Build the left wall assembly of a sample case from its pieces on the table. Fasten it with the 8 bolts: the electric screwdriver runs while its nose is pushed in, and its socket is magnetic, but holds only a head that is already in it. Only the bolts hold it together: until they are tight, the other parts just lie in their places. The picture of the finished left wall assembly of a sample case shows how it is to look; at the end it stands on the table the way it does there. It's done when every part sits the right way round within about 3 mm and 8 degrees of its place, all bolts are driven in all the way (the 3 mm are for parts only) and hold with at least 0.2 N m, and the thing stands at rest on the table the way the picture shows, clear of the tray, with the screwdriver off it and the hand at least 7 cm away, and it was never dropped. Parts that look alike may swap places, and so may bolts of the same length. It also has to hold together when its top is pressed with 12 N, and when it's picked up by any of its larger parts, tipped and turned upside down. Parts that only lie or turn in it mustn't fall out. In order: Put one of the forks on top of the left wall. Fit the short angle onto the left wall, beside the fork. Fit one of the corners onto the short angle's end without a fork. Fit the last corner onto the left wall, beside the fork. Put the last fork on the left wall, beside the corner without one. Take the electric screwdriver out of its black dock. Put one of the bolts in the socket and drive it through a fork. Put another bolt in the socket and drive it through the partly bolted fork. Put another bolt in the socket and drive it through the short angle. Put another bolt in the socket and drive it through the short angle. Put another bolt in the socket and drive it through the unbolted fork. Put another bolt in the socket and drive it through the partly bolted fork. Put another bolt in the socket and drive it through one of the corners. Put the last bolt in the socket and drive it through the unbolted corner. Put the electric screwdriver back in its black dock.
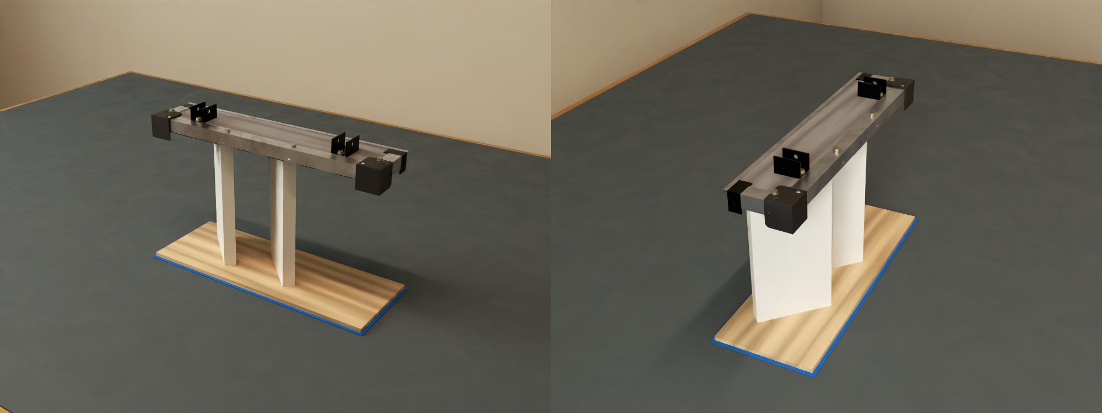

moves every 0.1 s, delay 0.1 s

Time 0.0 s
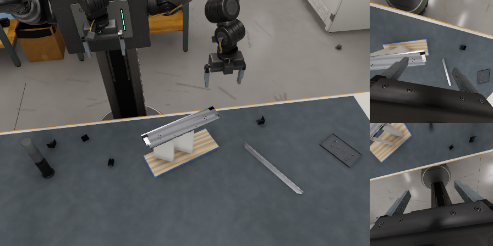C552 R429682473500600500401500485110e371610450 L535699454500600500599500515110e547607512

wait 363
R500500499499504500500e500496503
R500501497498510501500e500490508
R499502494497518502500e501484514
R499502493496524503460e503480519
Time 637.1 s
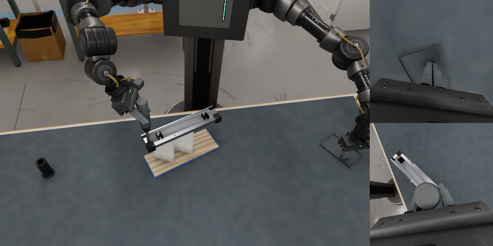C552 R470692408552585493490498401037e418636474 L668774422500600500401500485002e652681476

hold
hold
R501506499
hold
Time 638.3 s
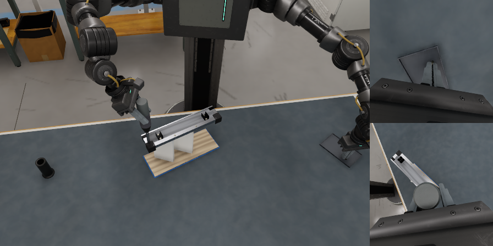C552 R470692408552585493490498401037e418636474 L668774422500600500401500485002e652681476

hold
hold
Re509525489 Le499507501
hold
hold
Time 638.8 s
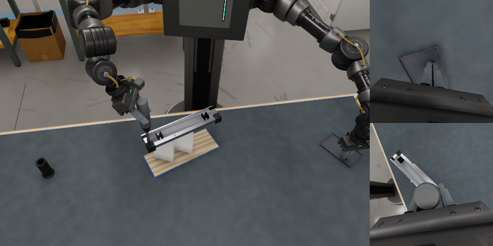C552 R470692408551586493490498401037e419639472 L668774422500600500401500485002e652682476

hold
hold
hold
hold
R501506498
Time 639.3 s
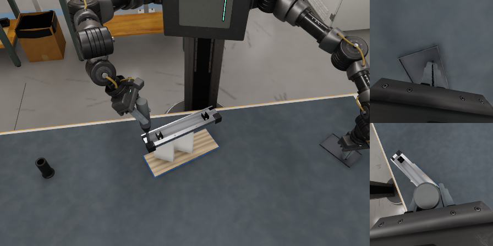C552 R470692408552585493490498401037e420642471 L668774422500600500401500485002e652682476

hold
hold
hold
hold
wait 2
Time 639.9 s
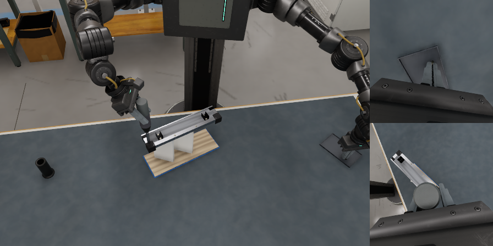C552 R470692408552585493490498401037e420642471 L668774422500600500401500485002e652682476

hold
hold
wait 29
L500506499
R501503498 L500500500
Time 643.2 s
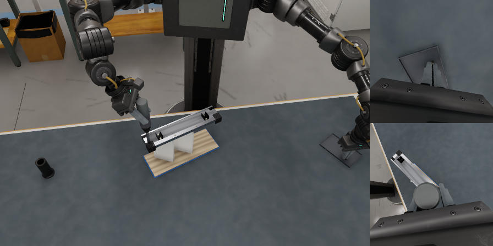C552 R470692408552585493490498401037e420642471 L668774422500600500401500485002e652682476

R501499498 L499492500
R501496499e502492501 L494486499499502503500
R501493500 L487485498497504506500
R500487501e500487504 L477490497494507510500
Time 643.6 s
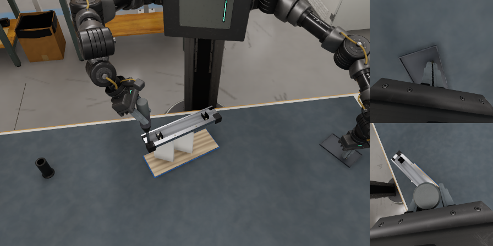C552 R470692407551586495490500401037e422640471 L667772422499600499401499486002e654680478

R501479501 L467495494491510515500
R504476503e502479506 L458498493489513520500
R509481505499499498500e498484507 L452498494487515524500
R515486508499498495500e490491508 L445496495484518526500
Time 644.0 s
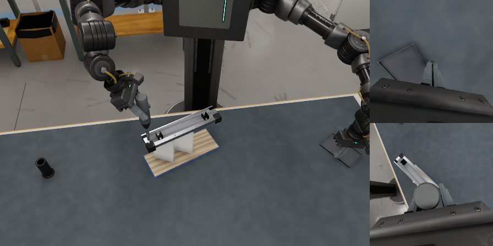C552 R471686408552585494490500400037e423634472 L655769420479597490402479501002e659680483

R522491512500497492500e485499508 L443494498483519526500
R533493517500496490500e482506506 L443491504483520526500
R543496521499495488500 L444489510482521525500
R550496524499493486500 L445486515481522524500
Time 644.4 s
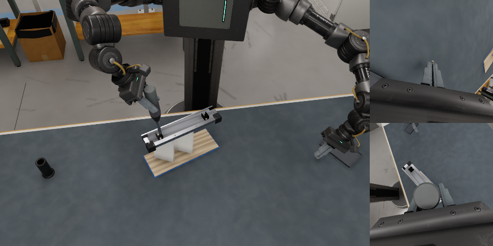C552 R480682412560580496494500400037e418633475 L632767419444580480419451532002e663685490

R553497526499492485500 L446484518481522523500
R553498526500492486500e498527494 L447483521480522523500
R552500525500491488500 L448484523480522522500
R551501524499489490500 L450485525480522521500
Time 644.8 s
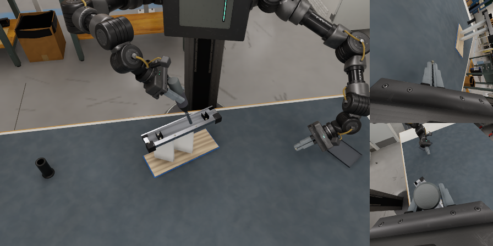C552 R501681422574568502504499400037e414644474 L610760426417553484452444567002e665690495

R552503524498487491500 L450486526479523521500
R550506524498486494500 L451487528479523521500
R547508524498485497500 L454487529479522520500
R547510525497484500500 L455487530479522519500
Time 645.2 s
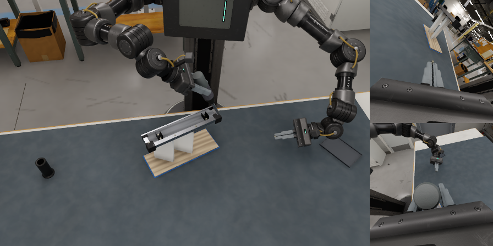C552 R522683432579559515521496402037e422651469 L590755436403524502492459591002e661697493

R548512525497485503500 L458488530479522518500
R549513525496486507500e553484490 L460490529481520516500
R547514523495487510500 L465492525485515513500
R545514523494487513500 L471493518491509508500
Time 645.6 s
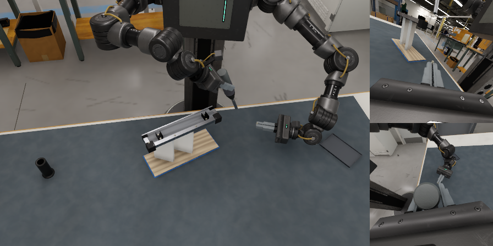C552 R541688442572563529542494409037e440649463 L572750448404504527527490596002e653700485

R543514522493488516500 L479494511496504503500
R539513520493490516500 L488496506
R533512516494492514500
R523513510495494510500
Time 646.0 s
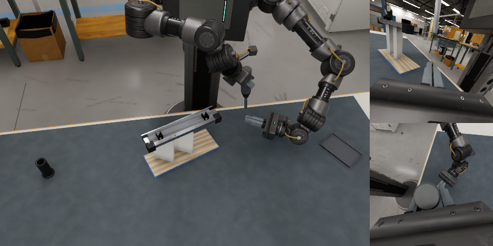C552 R559694451552579533558497418037e469638465 L563747453407500536536500593002e650701482

R514515505497496506500
R506516502
R501516501499500501500
R499511501
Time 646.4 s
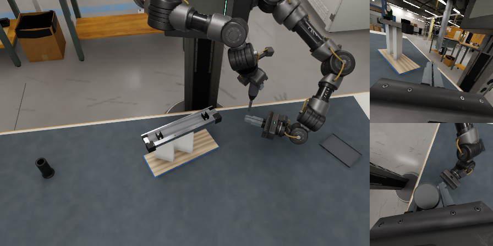C552 R567701454541585533563499422037e484636468 L563748453406500535535500594002e650701482

R499504501500500500500
hold
hold
hold
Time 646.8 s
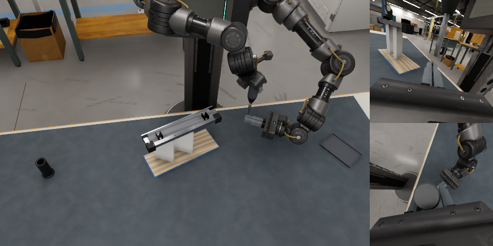C552 R566704454541585532563499422037e483638468 L563748453406500535535500594002e650701482

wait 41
L499499501500500500509
L500496502
L502492502
L502490502499501500500
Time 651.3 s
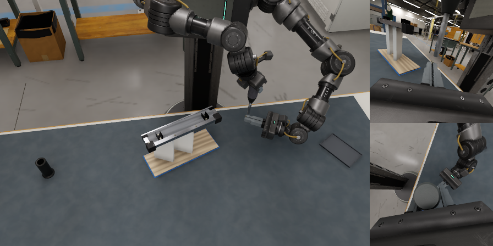C552 R566704454541585532563499422037e483638468 L563747453406500535535500594002e650701482

L501491501
L499492500
L499493500
L500494500
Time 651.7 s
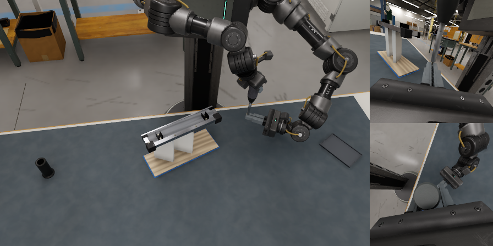C552 R566704454541585532563499422037e483638468 L563744453407500536536500593002e652699483

R499500501
L501497500
L501498500
hold
